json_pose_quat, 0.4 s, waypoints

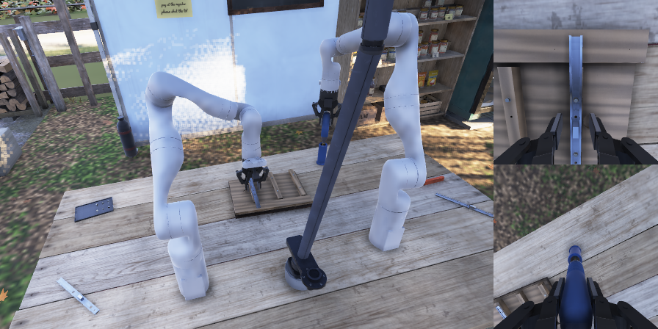R 567 -340 990, 0 0 -100, -47 -89 0, 32. L 422 42 819, 0 0 -100, 7 100 0, 39. Camera -545 268 1596, 81 -17 -56, -24 -97 -5
{"right": {"position": [0.567, -0.340, 0.990], "rotation": [0.002, 0.971, -0.239, 0.000], "gripper": 0.032}, "left": {"position": [0.422, 0.042, 0.819], "rotation": [0.002, -0.035, -0.999, 0.001], "gripper": 0.039}}

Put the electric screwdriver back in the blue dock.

{"right": {"position": [0.567, -0.339, 0.962], "rotation": [0.002, 0.971, -0.239, 0.001], "gripper": 0.022}, "left": {"position": [0.420, 0.056, 0.872], "rotation": [0.001, 0.007, -1.000, 0.002]}}
